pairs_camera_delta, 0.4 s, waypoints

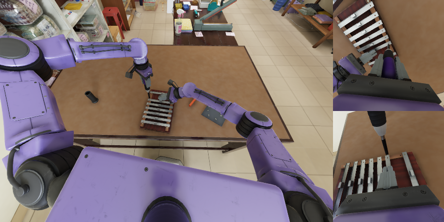R -39 -88 759, -80 14 58, 19 -86 47, 2. L -118 -162 656, 1 46 89, -69 -64 34, 31. Base. Camera 691, 0 -48 -88

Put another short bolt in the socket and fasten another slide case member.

R: position x=+0 y=+7 z=+13 rotation rx=+0.1 ry=+0.0 rz=+0.0 grip=+4 | L: position x=-3 y=+10 z=+12 grip=-10 | base forward=+0 left=+0 turn_left=+0.0
